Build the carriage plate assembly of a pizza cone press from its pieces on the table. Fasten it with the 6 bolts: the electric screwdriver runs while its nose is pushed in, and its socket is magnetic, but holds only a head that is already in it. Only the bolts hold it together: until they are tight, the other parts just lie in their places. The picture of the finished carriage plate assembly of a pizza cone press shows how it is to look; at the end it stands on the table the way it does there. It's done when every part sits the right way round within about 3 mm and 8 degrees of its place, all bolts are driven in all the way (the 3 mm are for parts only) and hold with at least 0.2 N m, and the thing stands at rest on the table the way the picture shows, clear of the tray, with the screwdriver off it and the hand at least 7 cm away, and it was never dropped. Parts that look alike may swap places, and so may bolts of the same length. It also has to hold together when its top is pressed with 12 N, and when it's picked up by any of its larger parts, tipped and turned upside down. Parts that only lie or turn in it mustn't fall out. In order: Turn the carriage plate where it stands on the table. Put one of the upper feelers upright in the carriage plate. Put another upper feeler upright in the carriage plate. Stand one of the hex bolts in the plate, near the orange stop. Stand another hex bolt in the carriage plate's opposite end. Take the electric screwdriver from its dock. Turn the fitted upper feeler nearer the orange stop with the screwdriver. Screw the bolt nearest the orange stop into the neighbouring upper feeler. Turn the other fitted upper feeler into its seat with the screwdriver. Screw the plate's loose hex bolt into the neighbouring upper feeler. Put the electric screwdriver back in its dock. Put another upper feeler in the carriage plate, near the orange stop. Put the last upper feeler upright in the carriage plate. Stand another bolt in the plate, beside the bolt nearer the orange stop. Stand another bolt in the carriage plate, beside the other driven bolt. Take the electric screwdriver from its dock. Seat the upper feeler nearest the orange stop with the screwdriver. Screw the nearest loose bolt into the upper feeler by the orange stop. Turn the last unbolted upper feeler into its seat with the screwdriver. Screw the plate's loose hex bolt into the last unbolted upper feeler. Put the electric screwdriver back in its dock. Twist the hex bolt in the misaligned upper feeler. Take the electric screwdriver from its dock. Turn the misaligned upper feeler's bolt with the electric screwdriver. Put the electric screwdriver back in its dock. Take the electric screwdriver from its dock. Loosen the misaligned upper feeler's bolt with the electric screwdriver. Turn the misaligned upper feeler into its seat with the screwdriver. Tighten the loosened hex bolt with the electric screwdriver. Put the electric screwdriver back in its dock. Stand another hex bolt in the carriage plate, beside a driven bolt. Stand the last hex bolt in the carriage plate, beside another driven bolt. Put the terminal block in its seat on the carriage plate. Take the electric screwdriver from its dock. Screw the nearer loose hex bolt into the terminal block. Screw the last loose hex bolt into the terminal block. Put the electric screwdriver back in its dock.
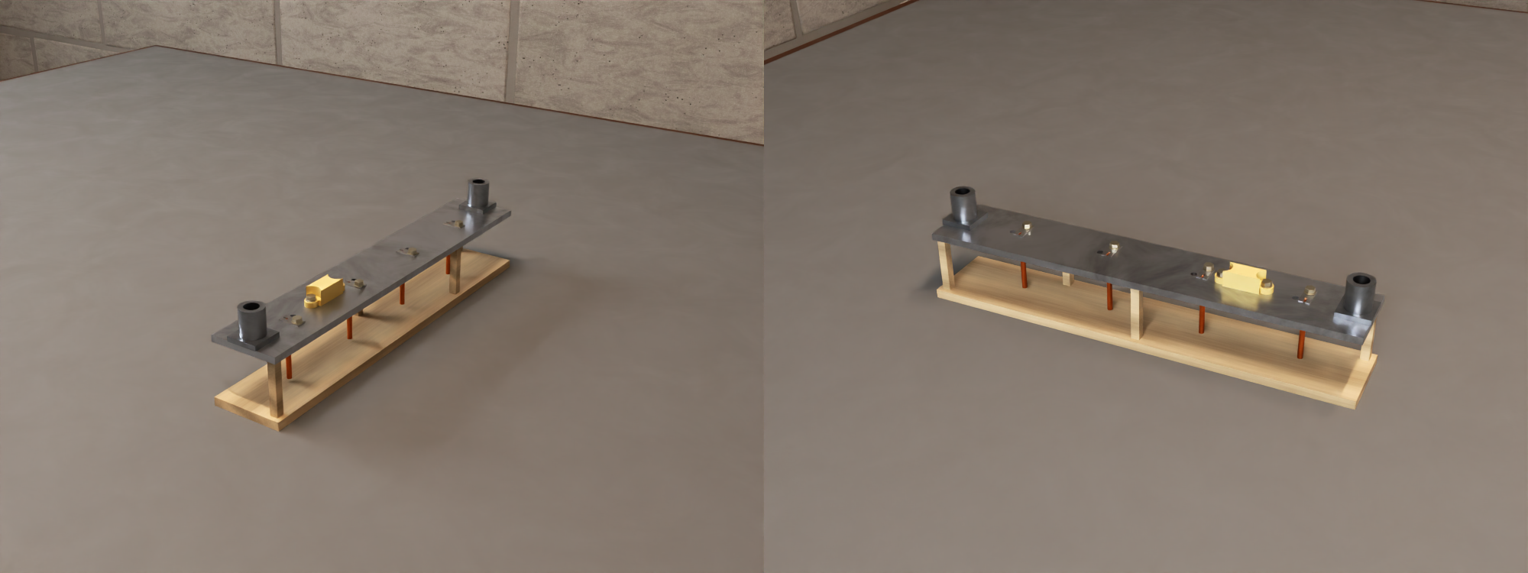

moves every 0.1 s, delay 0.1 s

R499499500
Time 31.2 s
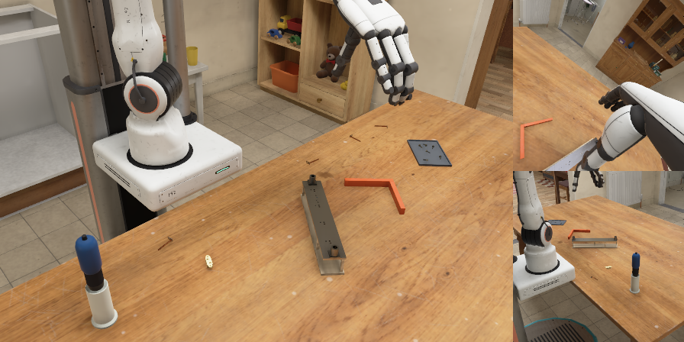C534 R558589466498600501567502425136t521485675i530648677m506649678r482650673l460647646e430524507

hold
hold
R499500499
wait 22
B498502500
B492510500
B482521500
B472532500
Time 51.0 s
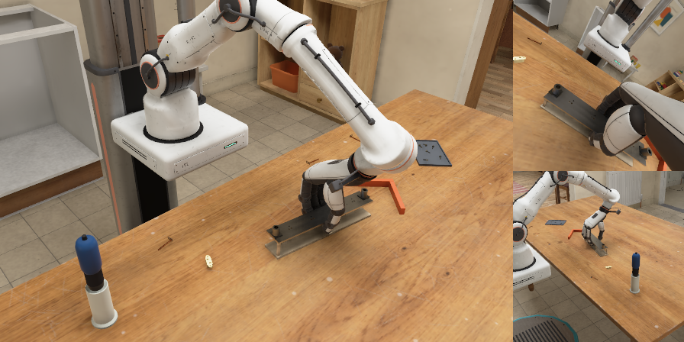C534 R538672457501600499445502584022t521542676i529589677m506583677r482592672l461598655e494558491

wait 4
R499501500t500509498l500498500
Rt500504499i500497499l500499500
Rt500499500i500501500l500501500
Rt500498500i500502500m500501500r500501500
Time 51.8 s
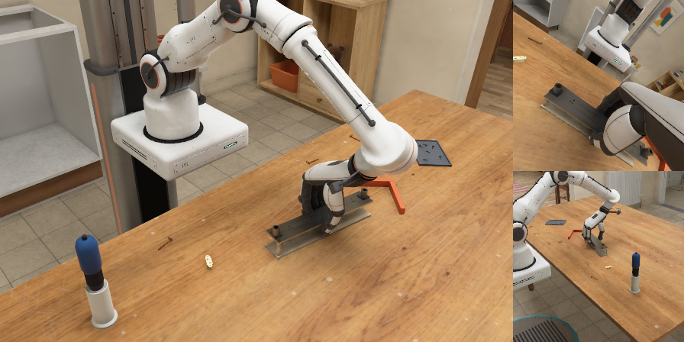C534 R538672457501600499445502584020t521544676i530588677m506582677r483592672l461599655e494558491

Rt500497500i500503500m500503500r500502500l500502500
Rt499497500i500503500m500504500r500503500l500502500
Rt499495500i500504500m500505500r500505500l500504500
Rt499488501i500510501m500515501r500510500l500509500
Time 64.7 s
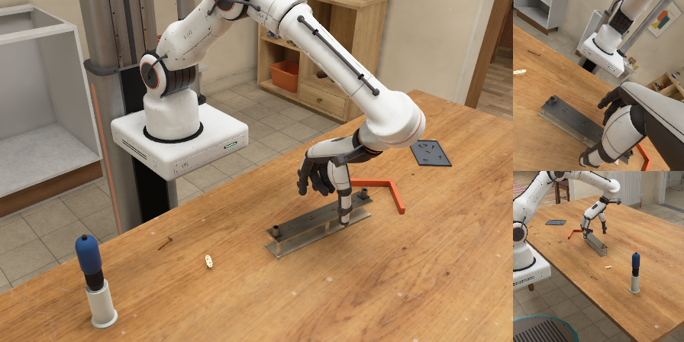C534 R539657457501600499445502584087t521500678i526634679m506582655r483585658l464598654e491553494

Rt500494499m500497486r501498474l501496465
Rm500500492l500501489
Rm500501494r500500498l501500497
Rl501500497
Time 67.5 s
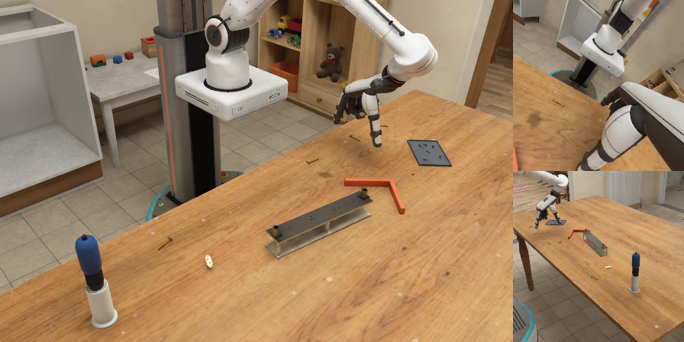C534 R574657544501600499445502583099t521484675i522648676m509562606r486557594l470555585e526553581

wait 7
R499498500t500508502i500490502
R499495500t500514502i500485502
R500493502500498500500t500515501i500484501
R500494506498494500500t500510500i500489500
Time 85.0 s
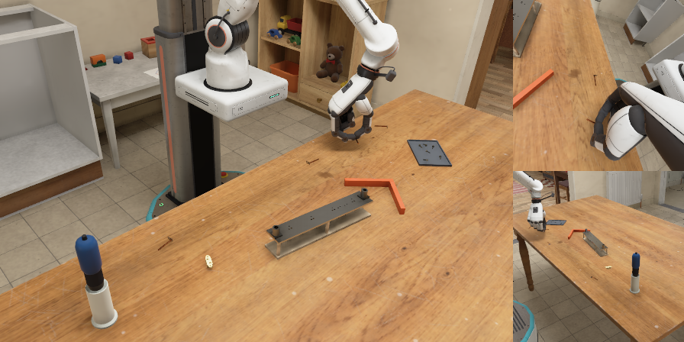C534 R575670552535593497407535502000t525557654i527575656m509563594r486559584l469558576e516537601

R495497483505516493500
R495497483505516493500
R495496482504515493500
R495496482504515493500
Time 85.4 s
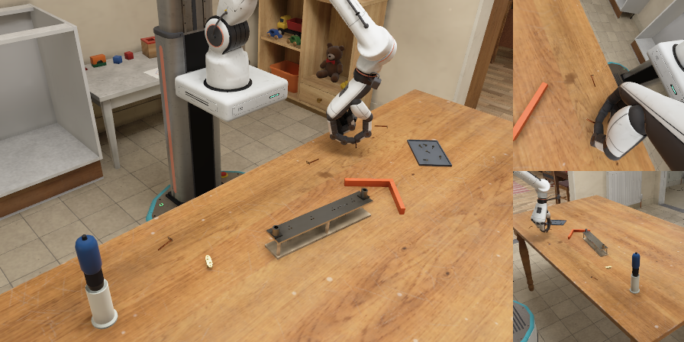C534 R574669544544590493414544528000t524557654i527575656m509563594r486559584l469558576e513537596

R495497482505516493500
R495497480505516492500
R496496479505516492500
R496496479504516492500
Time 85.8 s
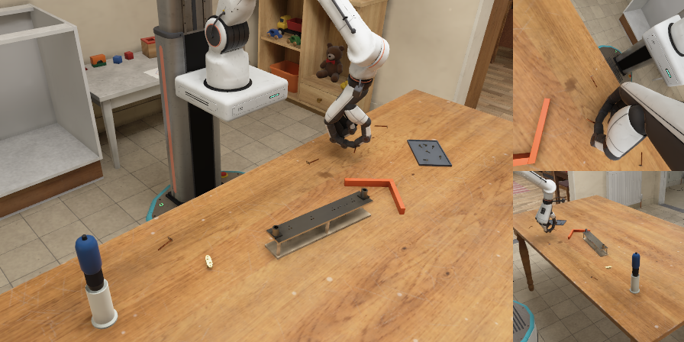C534 R573668536551585488429549550000t524557654i527575656m509563594r486559584l469558576e510538591

R495496480504515492500
R494495480504516492500
R494494479505516492500
R493494478505516492500
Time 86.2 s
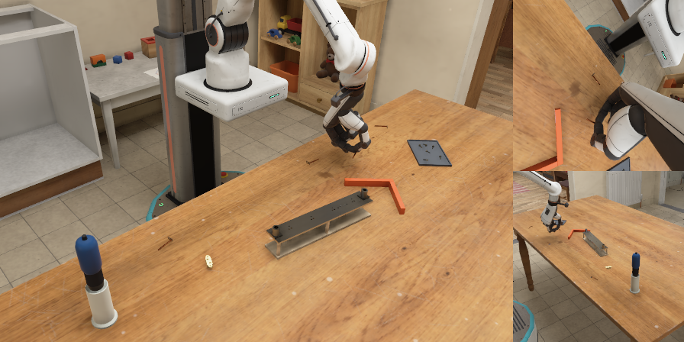C534 R573666527556581481447552567000t524557654i527575656m509563594r486559584l469558576e506538586

R493496478504516492500
R494497478504515492500
R493496478504515492500
R491496478504515491500
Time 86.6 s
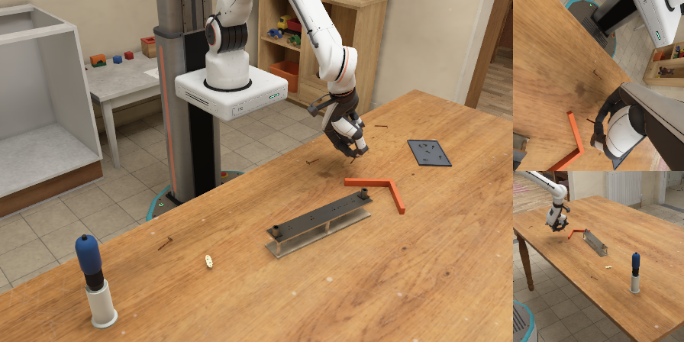C534 R571664516559575472475551583000t524558654i527575656m509563594r486559584l469558576e502540581

R491496478504516491500
R492495477504516492500
R493495477504516491500
R492495477504515491500
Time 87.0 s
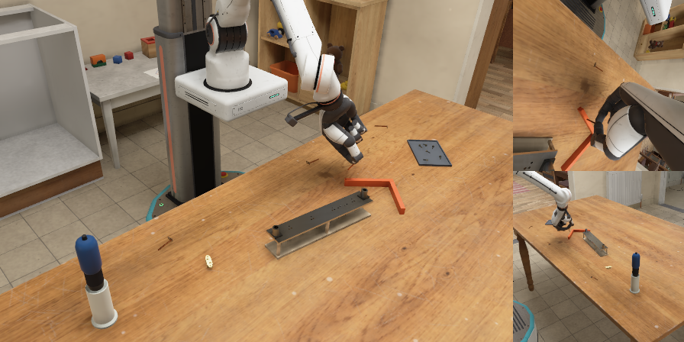C534 R568662505560570462503546589000t524558654i527575656m509563594r486559584l469558576e498541577

R491496477504515491500
R490496477504515491500
R490497476504516491500
R490496476504515491500
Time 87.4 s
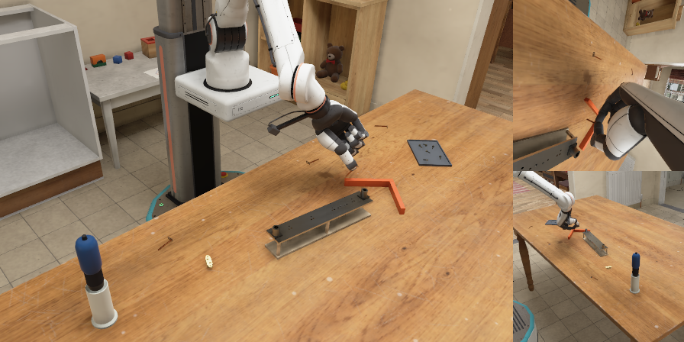C534 R566660495559566454526538589000t524558654i527575656m509563594r486559584l469558576e494543572

R490495476503515491500
R490494476503516490500t501503499
R490496478504515490500
R490497479504515491500
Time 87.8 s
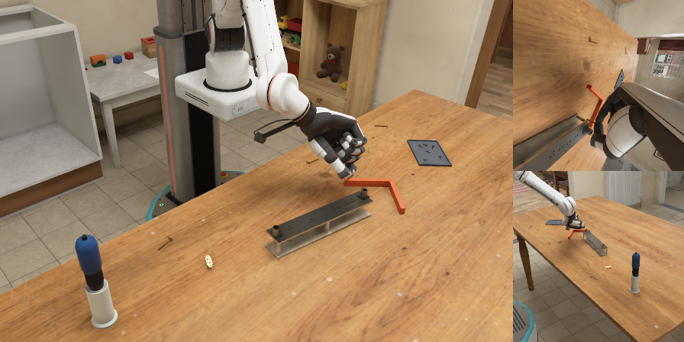C534 R561658481555561443554525580000t524558654i527575656m509563594r486559584l469558576e490545569

R490495479504515491500i500498500
R490494478504515490500
R488497477503515490500
R488499477503514491500
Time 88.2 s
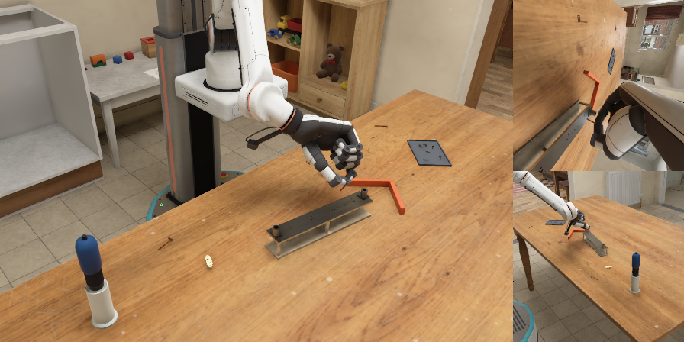C534 R557655470549559436574510567000t525558655i527574657m509563594r486559584l469558576e487548565

R489501479501511493500
R491502483500507495500t501503498
R495504491500504497500
R499503498
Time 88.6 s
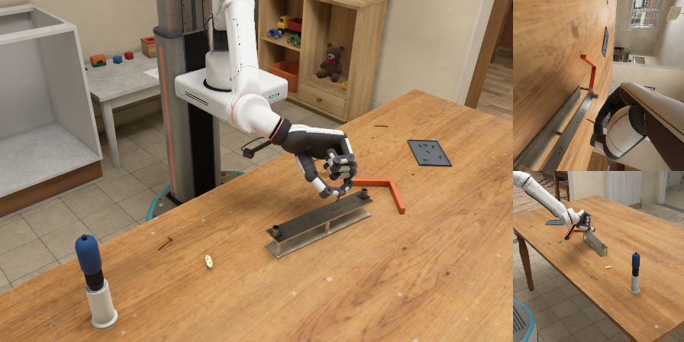C534 R552656460545556430584499554000t525558655i527574657m509563594r486559584l469558576e484551561

R501502502
R501500502
hold
R500499501499500500500
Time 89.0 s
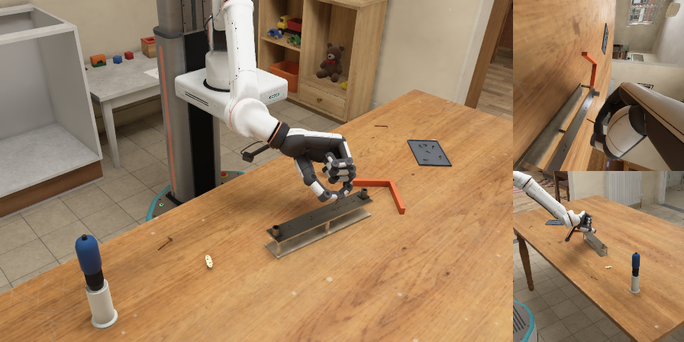C534 R552657459544556430585498552000t525558655i527574657m509563594r486559584l469558576e484552561

hold
hold
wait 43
Rt500503498
hold
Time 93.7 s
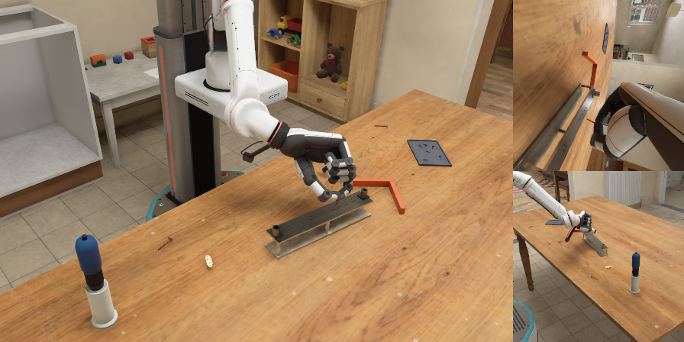C534 R552657459544555429585499552000t525558655i527574657m509563594r486559584l469558576e484552561

hold
hold
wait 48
Rt501504497i500498499m500500499r500501499l501500499
R499501503497500498500t501505497m500501498r500501498l500501498
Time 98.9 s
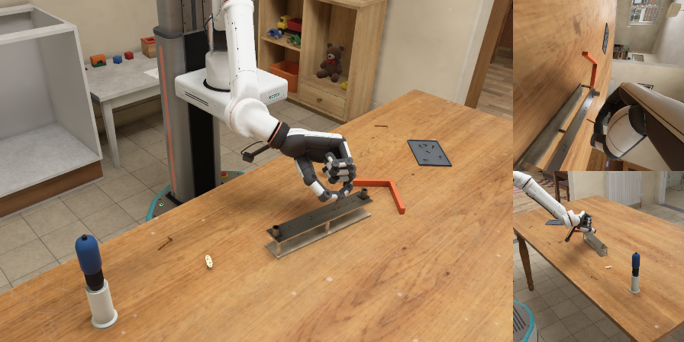C534 R552657459544555429585499552000t524558655i527574657m509563594r486559584l469558576e484552561

R498503504494500496500i501497499m500501497r500501497l500501497
R496506506491499494500m500501497r500501497
R495507506489500493500m500500497
R496506504492500495500i500497499r500501498
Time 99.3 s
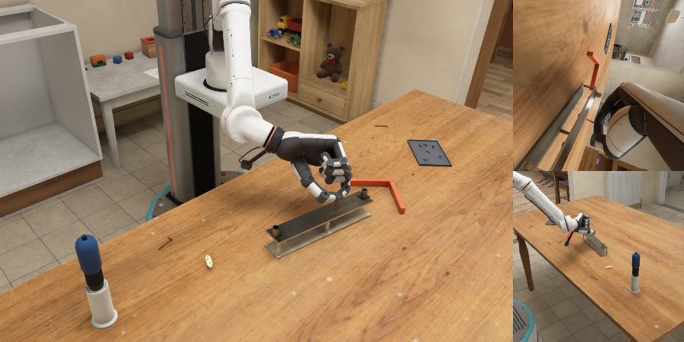C534 R551658460548545425585498553000t525558655i527574657m509564591r486560581l469559573e483553560

R498503502496500498500l500501499
R499502501
Rt501506497
hold
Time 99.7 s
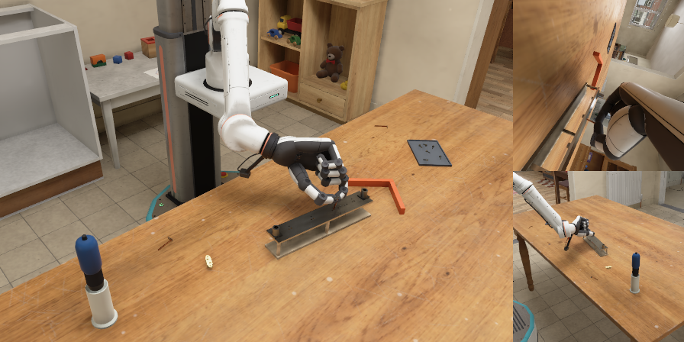C534 R550660461549539422585499553000t524557655i527574657m509563590r486561580l468560572e483555558

Rm500501499
R500499501
hold
hold
hold
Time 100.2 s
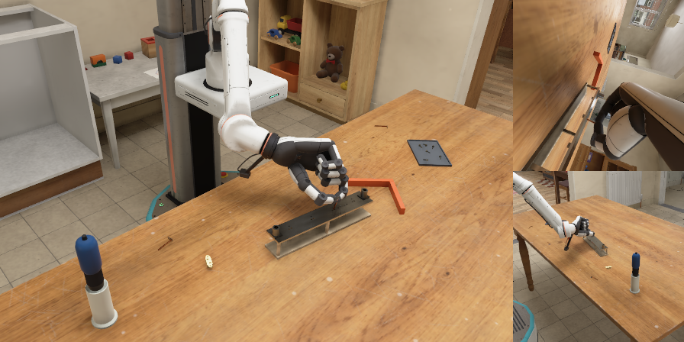C534 R550660461549539422585499553000t524558655i527574657m509564589r486561579l468560572e483555558

R500500502
hold
hold
hold
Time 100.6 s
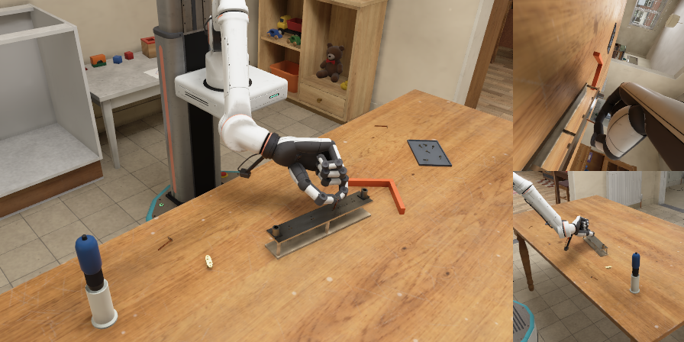C534 R550660461549539422585499553000t524558655i527574657m509564589r486561579l468560572e483555558

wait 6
R500499501
hold
R501499500
R501499499
hold
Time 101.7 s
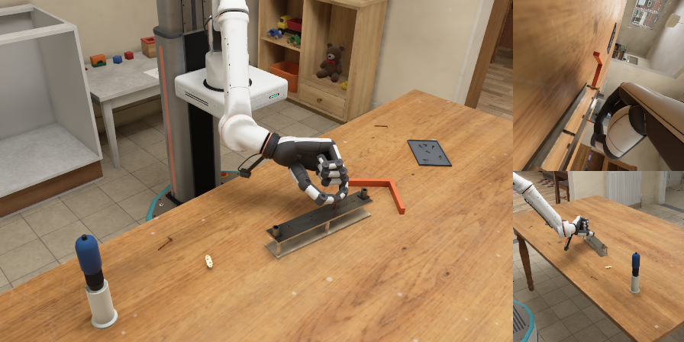C534 R550660461549539422585499553000t524558655i527574657m509564589r486561579l468560572e483555558

R500499500
R501500499
hold
R501499500
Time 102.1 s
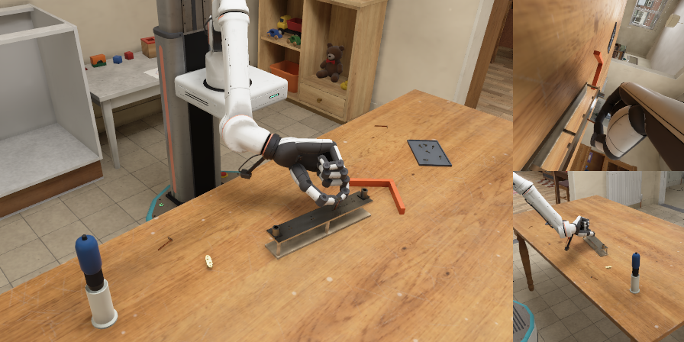C534 R551660460549539422585499553000t524558655i527574657m509564589r486561579l468560572e483555558

R500499499
R500499499t501505497i500498499m500499501r500500501l501499501
R500499500499500499500m500499503
R500499501r500499502l501499502
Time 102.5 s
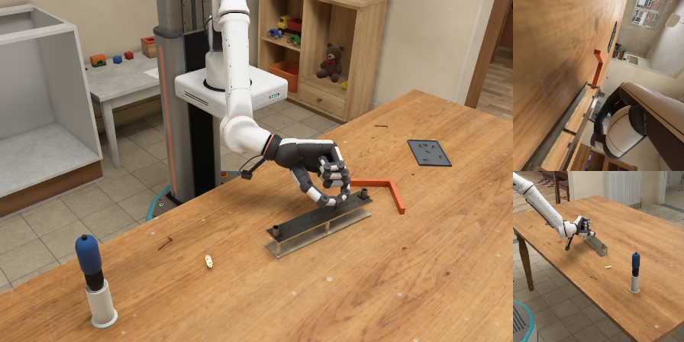C534 R551661460549539422585499553000t525558655i527574657m510564589r486561580l469560572e483556557

R499500502m500500503
R498500503
Rr499500501
R499499503
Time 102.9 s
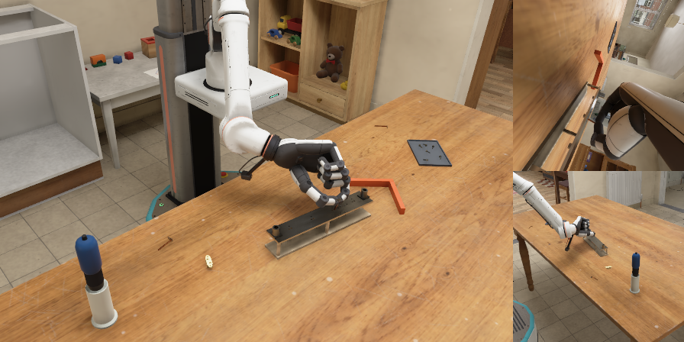C534 R551661460549538422585498553000t524558654i527574657m510563592r486560582l469559574e483556557

R499499503m500500499r500501500
R498499503m500500498r500501498l501500499
hold
R499499502m500500498r500501498l500501498
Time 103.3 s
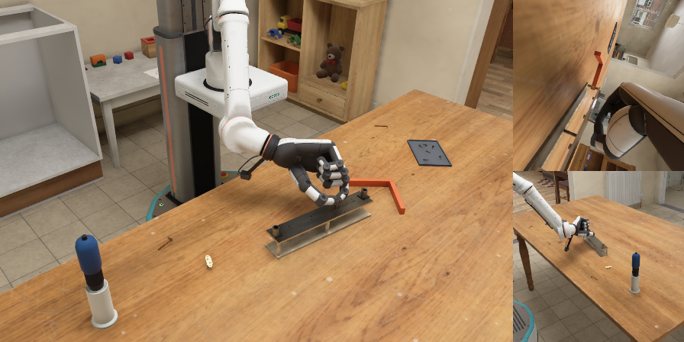C534 R550661461549538422585498553000t524558654i527574656m510563592r486560582l469559574e483555558

R500500502
Ri501497499r500501499
R500499501
hold
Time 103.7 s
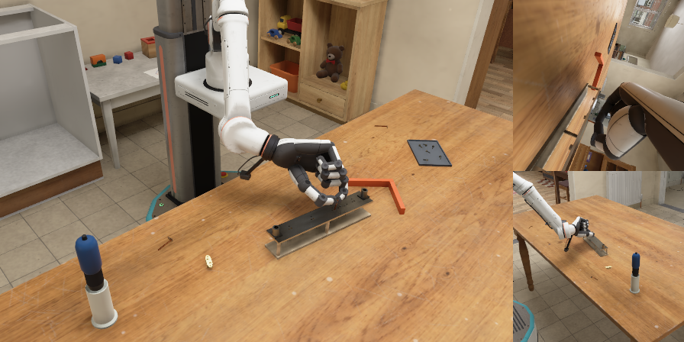C534 R550661461549538422585498553000t524558654i527574657m510563590r486561580l469560572e483555558

Ri500497499
hold
hold
R499499502499500500500t501505497
R498498502498500499500
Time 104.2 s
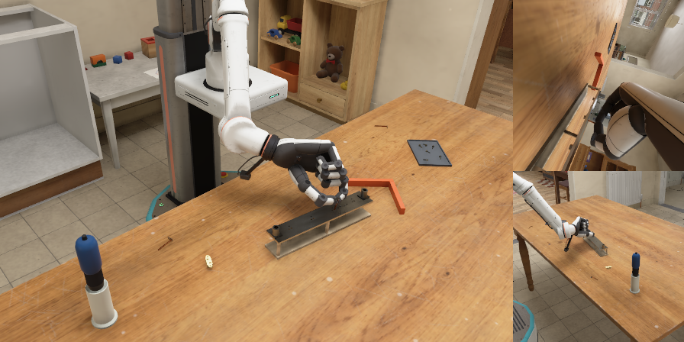C534 R550661461549538422585498553000t524558654i526574657m510563590r486561580l469560572e483555558

R498499502496500497500
R497500503495500497500
R497500503495500497500
R497499503495500497500
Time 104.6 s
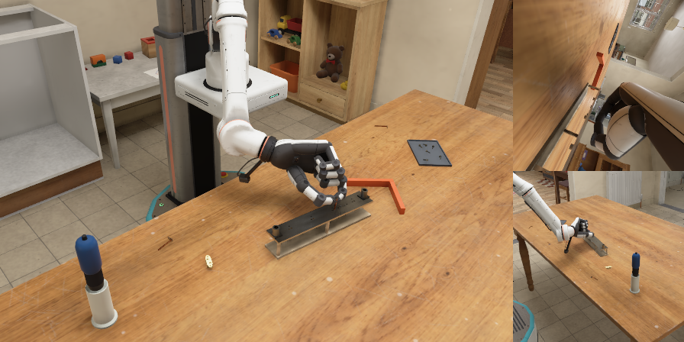C534 R549661461550533420585499553000t525558654i526574657m510563590r486561580l469560572e482556557

R498500503497500498500
hold
R499500502
hold
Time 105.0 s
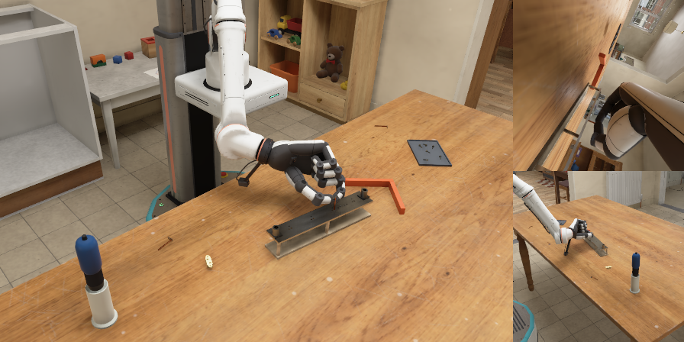C534 R549661462551527419585498553000t525558654i526575657m510563590r486561580l469560572e482557556

R499500502
R500500501i501496498
R500500500
R501499499
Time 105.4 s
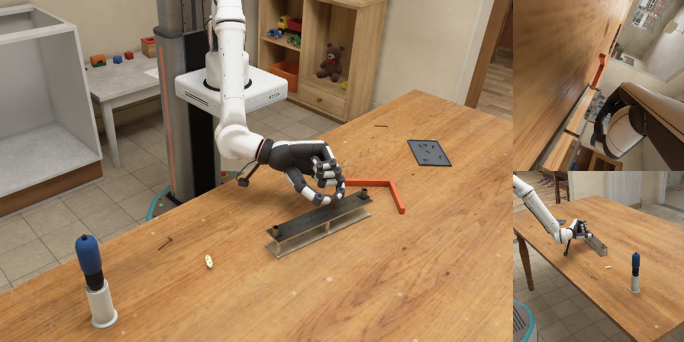C534 R549661462551527419585498553000t525558654i526575657m510563590r486561580l469560572e482557556

hold
R501499500
hold
hold
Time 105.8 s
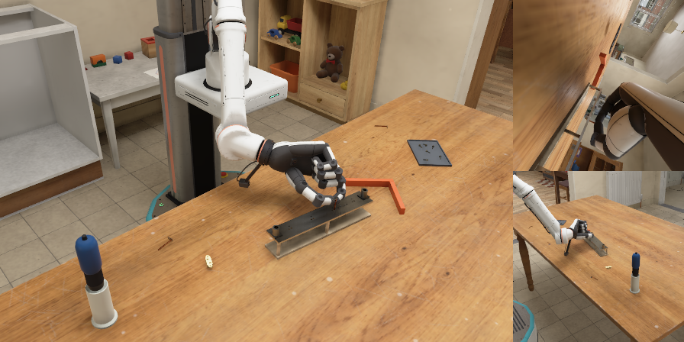C534 R549661462551528419585498553000t525558654i527575657m510563590r486561580l469560572e482558556

hold
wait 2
R499499501
R499500501
R499502501
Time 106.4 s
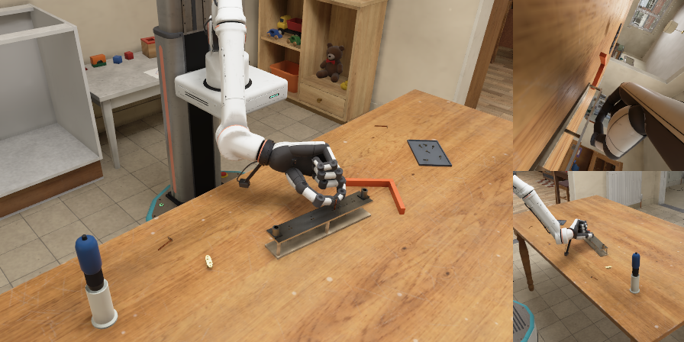C534 R549662462551528419585498553000t525558654i527575657m510563590r486561580l469560572e482558556

R499503501501500501500
R499503501
R499502501501500501500
R499502500
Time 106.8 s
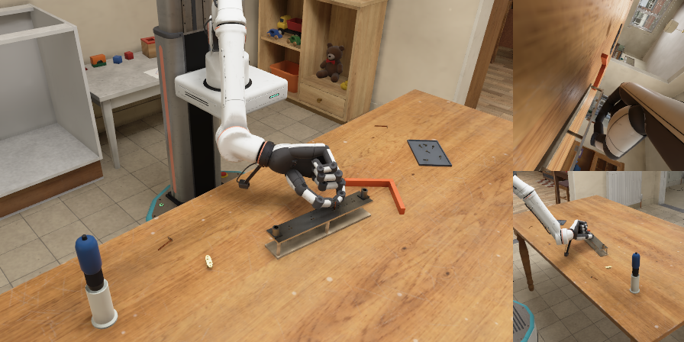C534 R549663462551529419585498553000t525558654i527575657m510563590r486561580l469560572e482558555

R500501500t500504498i501495497
hold
hold
R499499501
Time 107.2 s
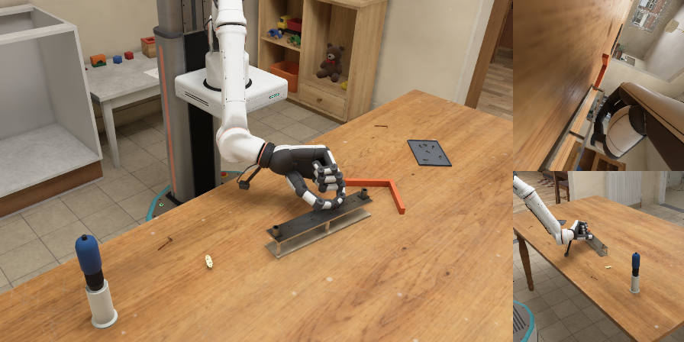C534 R549664462551530419585499553000t525558654i527574657m510563590r486561580l469560572e482559555

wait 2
Rt500502499i500498499
Rt500499500i500501500
hold
R499499501t500498500i500502500
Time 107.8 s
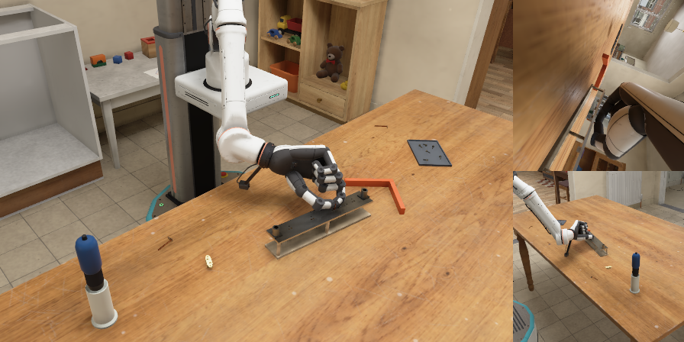C534 R549664462551530419585499553000t525558654i527575657m510563590r486561580l469560572e482559555

Rt500497500i500502500
Rt500496500i500504500
Rt500492500i499508500m500499506r500500504l500500503
Rm499498510r500497508l501497507
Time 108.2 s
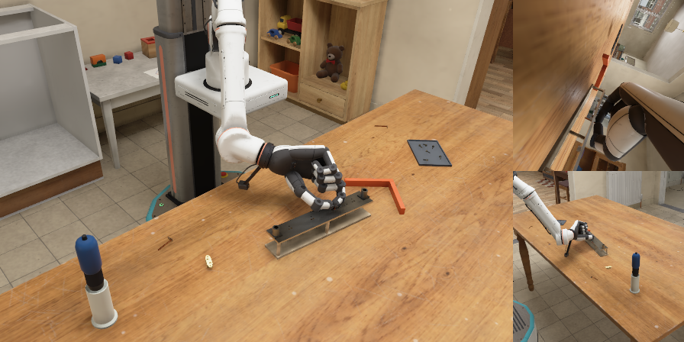C534 R549664462551530419585499553000t525555654i527578657m510563590r486561580l469560572e482559555

Rt500496500m499498511r500498505l502495506
Rm499500509r500497508l501498506
Rm500501505r500498506l500501504
Rm500501503r500498505l500501504
